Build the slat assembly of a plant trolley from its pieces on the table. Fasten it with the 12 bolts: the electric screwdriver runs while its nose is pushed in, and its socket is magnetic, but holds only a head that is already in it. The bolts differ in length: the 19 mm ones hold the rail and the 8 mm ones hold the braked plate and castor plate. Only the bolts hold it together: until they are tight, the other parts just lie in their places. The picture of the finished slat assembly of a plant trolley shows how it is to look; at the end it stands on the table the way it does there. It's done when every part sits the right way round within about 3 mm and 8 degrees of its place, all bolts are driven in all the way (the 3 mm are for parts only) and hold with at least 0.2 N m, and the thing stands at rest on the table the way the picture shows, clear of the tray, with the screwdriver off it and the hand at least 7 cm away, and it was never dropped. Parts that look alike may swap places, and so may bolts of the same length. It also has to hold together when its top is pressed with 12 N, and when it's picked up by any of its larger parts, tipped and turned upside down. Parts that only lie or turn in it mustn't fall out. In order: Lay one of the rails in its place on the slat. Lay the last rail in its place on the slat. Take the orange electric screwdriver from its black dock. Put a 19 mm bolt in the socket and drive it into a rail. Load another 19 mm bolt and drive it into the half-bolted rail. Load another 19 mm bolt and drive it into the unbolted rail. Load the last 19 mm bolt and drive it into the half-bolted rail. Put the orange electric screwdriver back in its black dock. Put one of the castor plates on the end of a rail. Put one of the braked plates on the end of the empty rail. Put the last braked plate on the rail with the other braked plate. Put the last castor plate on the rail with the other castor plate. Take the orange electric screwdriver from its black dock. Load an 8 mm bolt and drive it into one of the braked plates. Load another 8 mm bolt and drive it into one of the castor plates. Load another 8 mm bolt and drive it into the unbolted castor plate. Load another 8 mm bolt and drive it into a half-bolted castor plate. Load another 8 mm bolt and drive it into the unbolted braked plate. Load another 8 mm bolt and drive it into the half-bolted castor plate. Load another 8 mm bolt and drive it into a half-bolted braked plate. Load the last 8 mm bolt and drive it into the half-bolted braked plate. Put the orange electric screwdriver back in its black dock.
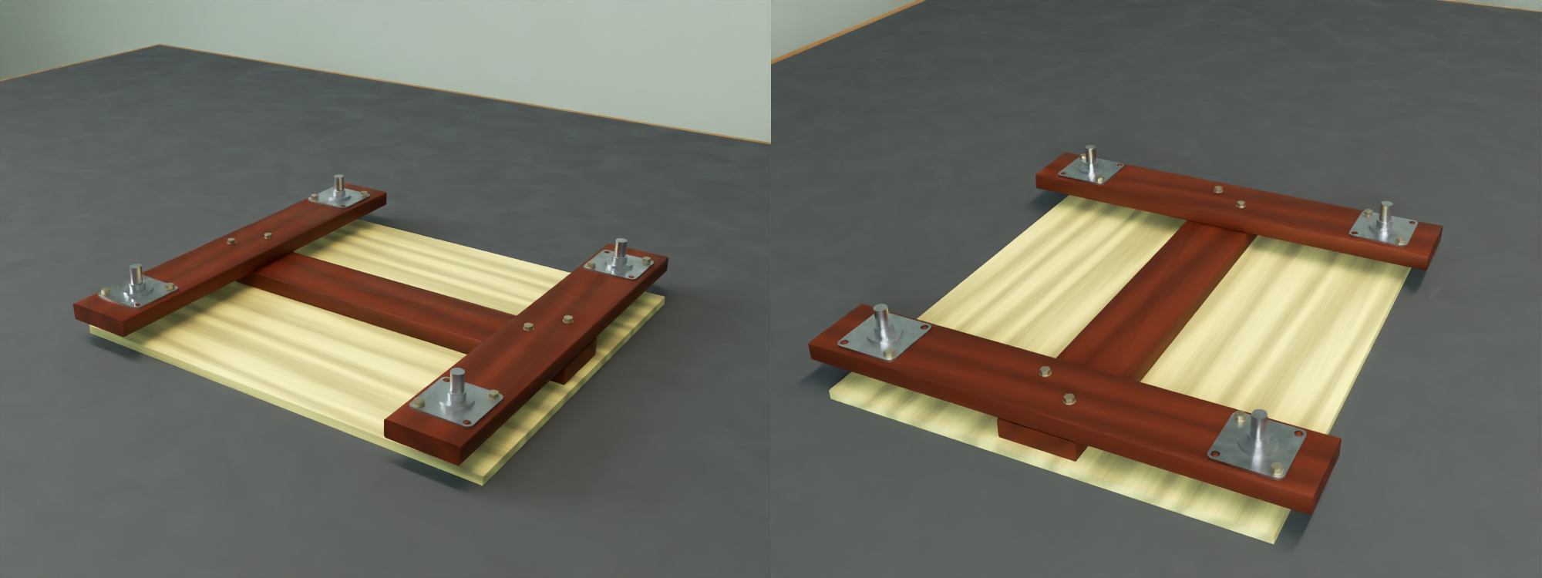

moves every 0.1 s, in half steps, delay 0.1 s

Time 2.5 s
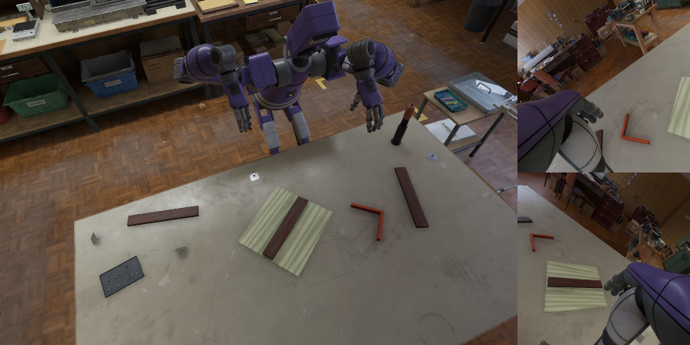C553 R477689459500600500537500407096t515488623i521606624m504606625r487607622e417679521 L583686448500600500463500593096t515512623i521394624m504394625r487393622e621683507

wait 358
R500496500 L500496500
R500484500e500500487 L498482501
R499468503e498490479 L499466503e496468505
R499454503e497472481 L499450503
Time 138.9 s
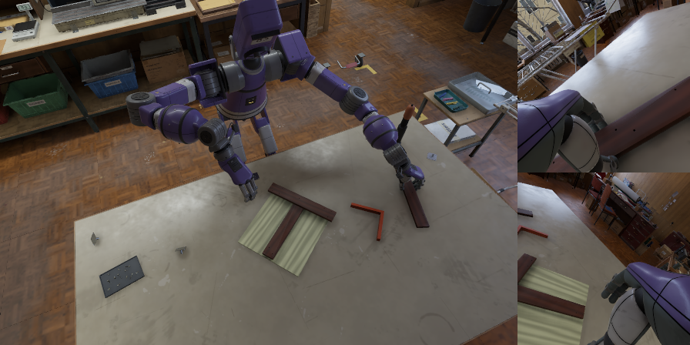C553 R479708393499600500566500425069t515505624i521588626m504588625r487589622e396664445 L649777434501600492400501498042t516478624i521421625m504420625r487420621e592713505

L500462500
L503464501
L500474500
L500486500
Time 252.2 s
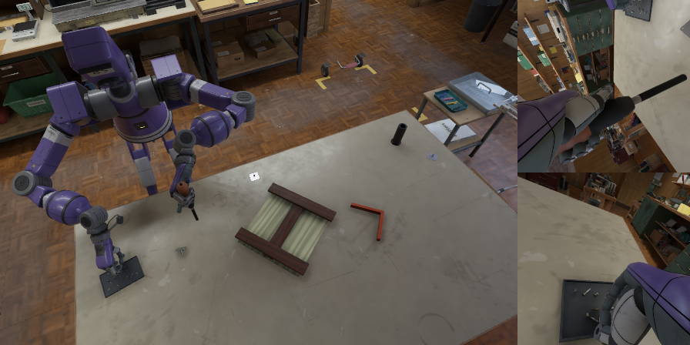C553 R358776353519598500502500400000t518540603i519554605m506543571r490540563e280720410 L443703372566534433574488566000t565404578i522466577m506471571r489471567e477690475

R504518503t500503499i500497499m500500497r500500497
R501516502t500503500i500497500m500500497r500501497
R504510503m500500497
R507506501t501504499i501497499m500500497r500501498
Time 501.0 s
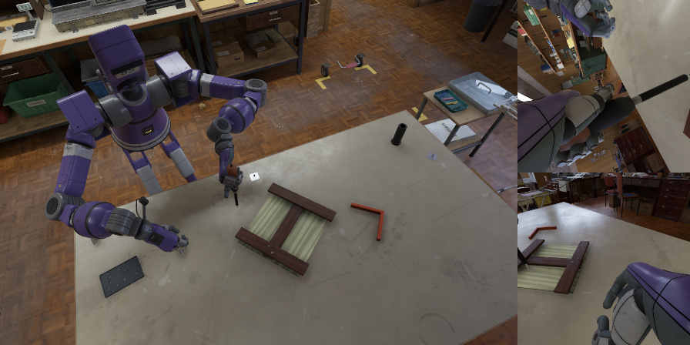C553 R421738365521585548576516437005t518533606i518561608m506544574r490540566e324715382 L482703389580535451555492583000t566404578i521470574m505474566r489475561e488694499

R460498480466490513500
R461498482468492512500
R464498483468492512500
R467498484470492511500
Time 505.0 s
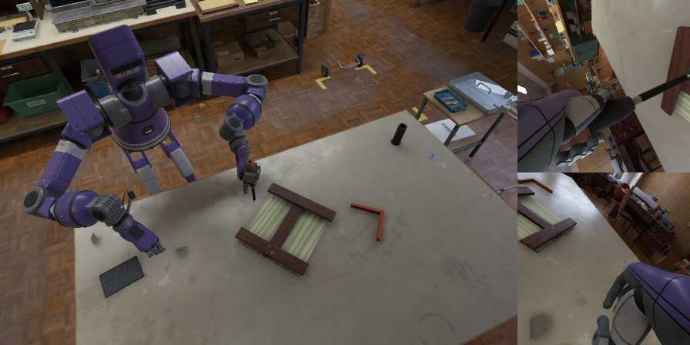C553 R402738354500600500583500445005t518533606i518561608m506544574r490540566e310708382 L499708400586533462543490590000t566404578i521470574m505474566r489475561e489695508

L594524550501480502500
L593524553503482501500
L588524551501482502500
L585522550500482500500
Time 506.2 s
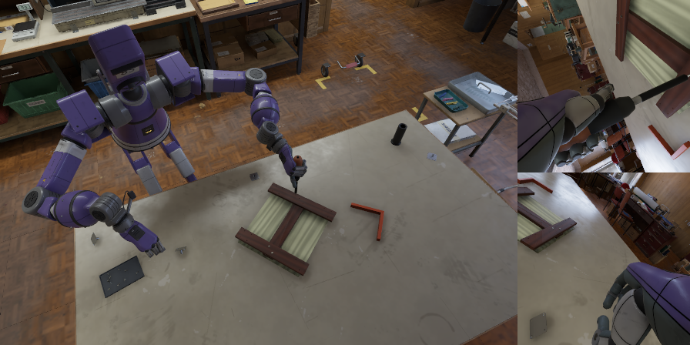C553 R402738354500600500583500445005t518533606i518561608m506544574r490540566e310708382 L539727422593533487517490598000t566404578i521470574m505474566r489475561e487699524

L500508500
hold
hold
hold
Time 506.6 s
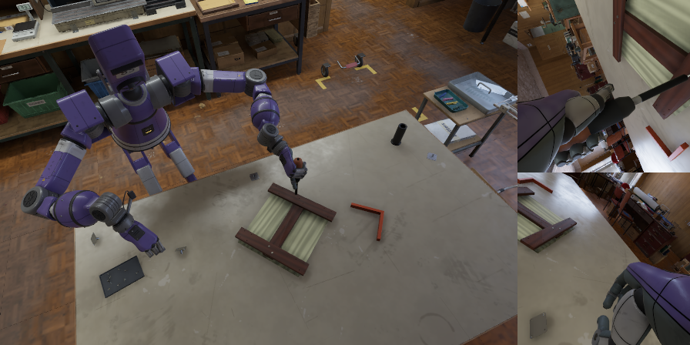C553 R402738354500600500583500445005t518533606i518561608m506544574r490540566e310707382 L540730422593533487517490598000t566404578i521470574m505474566r489475561e487699524

hold
hold
hold
hold
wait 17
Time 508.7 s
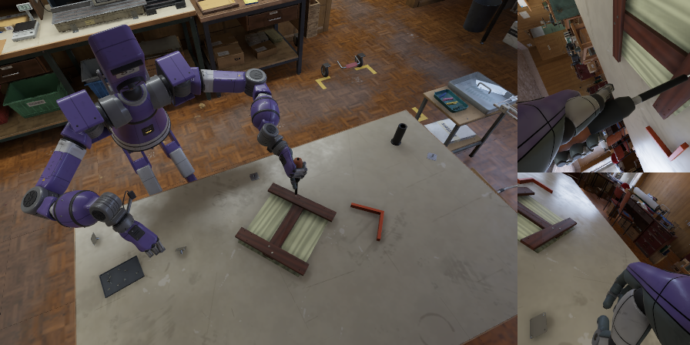C553 R402738354500600500583500445005t518533606i518561608m506544574r490540566e310707382 L540730422593533487517490598000t566404578i521470574m505474566r489475561e487699524

hold
hold
hold
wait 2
L502500499
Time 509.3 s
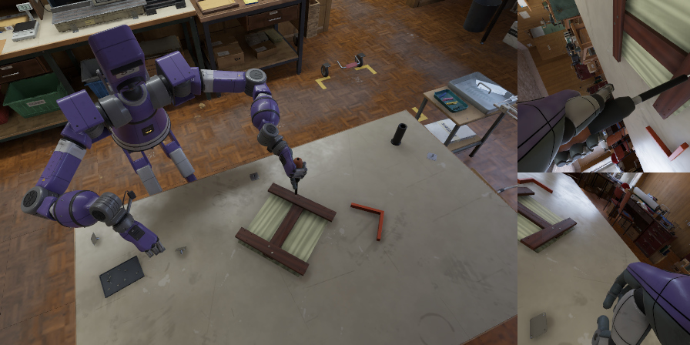C553 R402738354500600500583500445005t518533606i518561608m506544574r490540566e310707382 L540730422593533487517490598000t566404578i521470574m505474566r489475561e487699524

L506500499
L512502496
L517502493
L515502494
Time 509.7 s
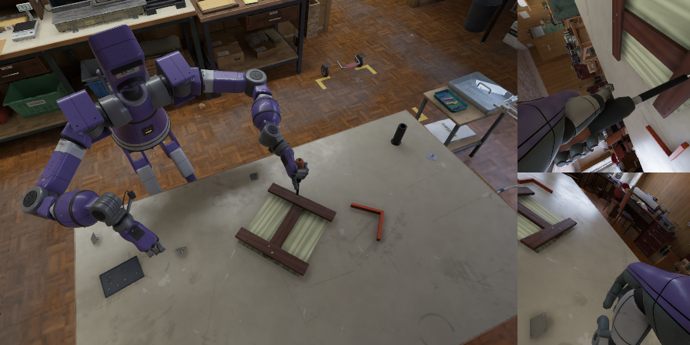C553 R402738354500600500583500445005t518533606i518561608m506544574r490540566e310707382 L542731421593533487517490598000t566404578i521470574m505474566r489475561e487700523

L510502497
L503502501
L500502500
L500502500
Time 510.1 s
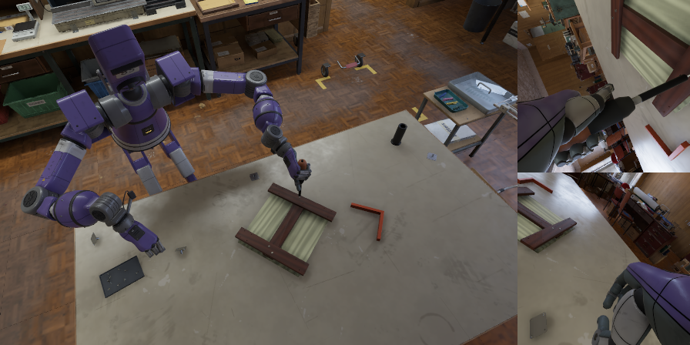C553 R402738354500600500583500445005t518533606i518561608m506544574r490540566e310707382 L543731421593533487517490598000t566404578i521470574m505474566r489475561e487700522

L500504500
hold
hold
hold
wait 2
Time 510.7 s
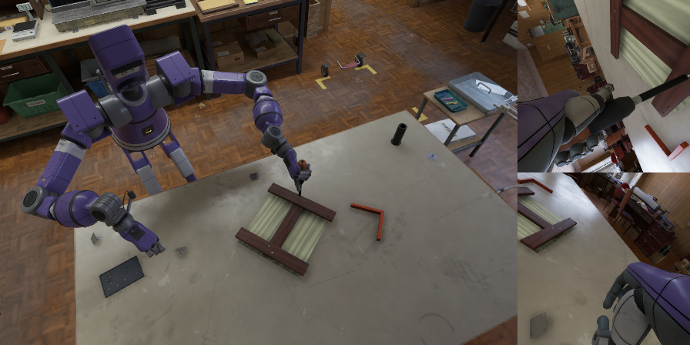C553 R402738354500600500583500445005t518533606i518561608m506544574r490540566e310707382 L544732421593533487517490598000t566404578i521470574m505474566r489475561e487700522

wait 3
L500500500
L500502500
L498504501
hold
hold
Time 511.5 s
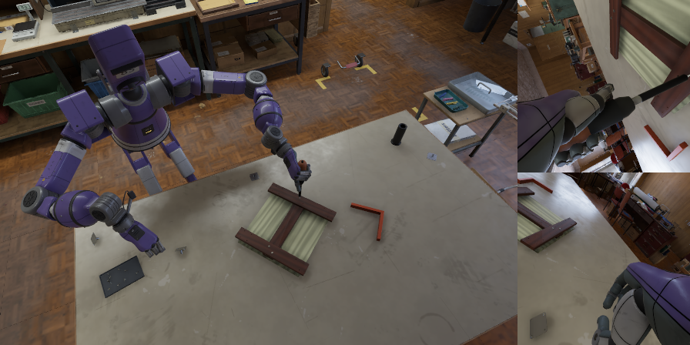C553 R402738354500600500583500445005t518533606i518561608m506544574r490540566e310707382 L544733421593533487517490598000t566404578i521470574m505474566r489475561e487701522

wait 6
L499502498
L499506498
L499508498
L500508500
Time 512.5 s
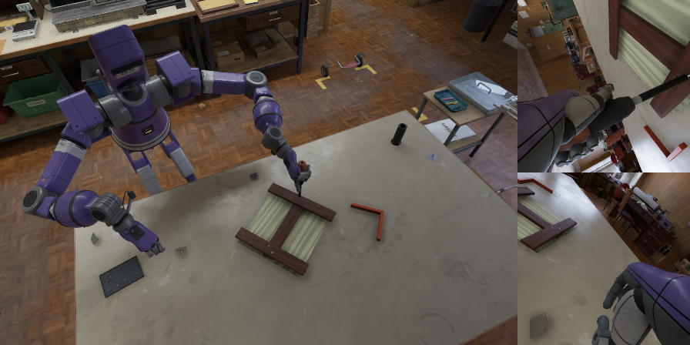C553 R402738354500600500583500445005t518533606i518561608m506544574r490540566e310707382 L543734421593533487517490598000t566404578i521470574m505474566r489475561e487701521

L498508501
L498508501
L498508501
L500510500
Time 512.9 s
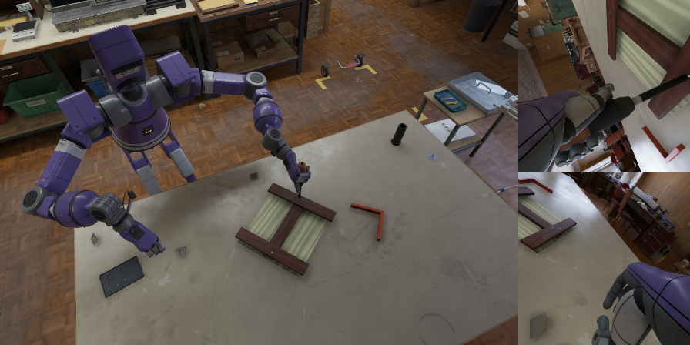C553 R402738354500600500583500445005t518533606i518561608m506544574r490540566e310707382 L543735421593533487517490598000t566404578i521470573m505474566r489475561e487702521

L500510500r500497495
hold
hold
L498508501
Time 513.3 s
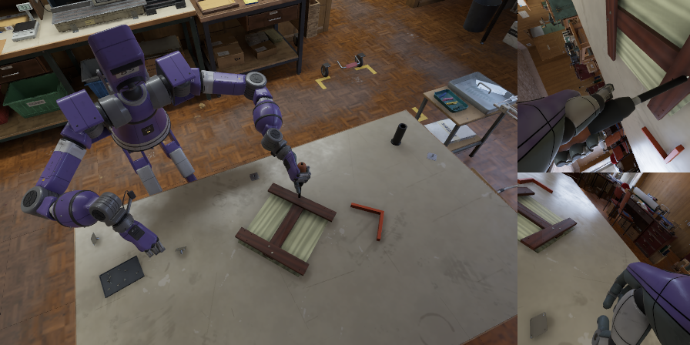C553 R401738354500600500583500445005t518533606i518561608m506544574r490540566e310707382 L543736421593534487517490598000t566404578i521470573m505474566r489475561e487702521

hold
L500508500
L500508500
hold
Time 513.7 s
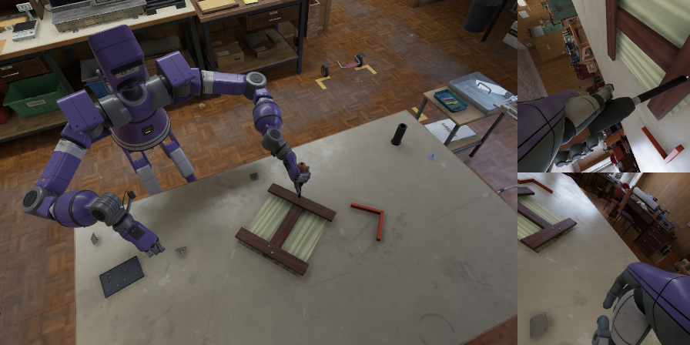C553 R401738354500600500583500445005t518533606i518561608m506544574r490540566e310707382 L543736421593534487517490598000t565404578i521470573m505474566r489475561e487702521

hold
L500508500
hold
hold
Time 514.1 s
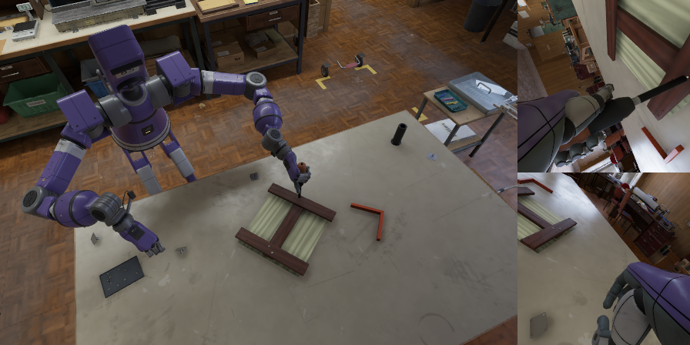C553 R401738354500600500583500445005t518533606i518561608m506544574r490540566e310707382 L543736421593534487517490598000t566404578i521470573m505474566r489475561e487702521

hold
hold
L498508501
hold
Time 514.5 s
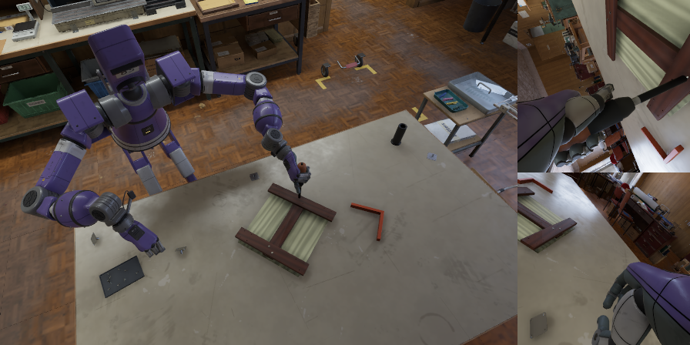C553 R401738354500600500583500445005t518533606i518561608m506544574r490540566e310707382 L543736421593534487517490598000t566404578i521470573m505474566r489475561e487702521

hold
L499508498
hold
L498510501
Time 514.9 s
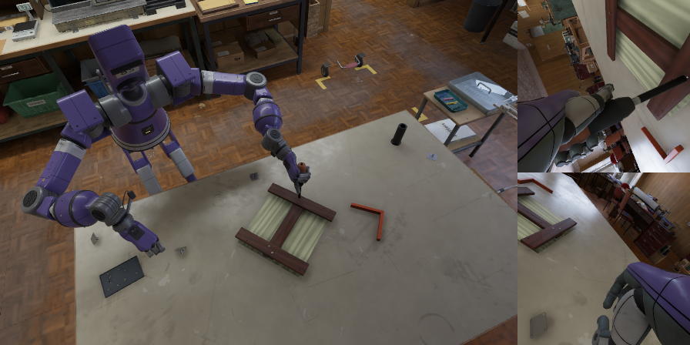C553 R401738354500600500583500445005t518533606i518561608m506544574r490540566e310707382 L543736421593534487517490598000t566404578i521470573m505474566r489475561e487702521

hold
hold
L500508500
hold
